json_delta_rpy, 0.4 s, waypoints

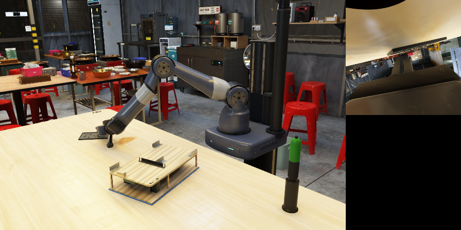R 509 -485 787, -10 -91 -41, 99 -11 0, 6. Base. Camera 1184 949 1332, -60 -75 -29, -78 63 -3

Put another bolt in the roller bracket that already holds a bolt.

{"arm": {"position": {"x": -1.9, "y": 9.4, "z": 91.4}, "rotation": {"roll": 1.5, "pitch": 0.1, "yaw": 0.1}, "grip": 0.00}, "base": {"forward": 0.0, "left": 0.2, "turn_left": 0.0}}
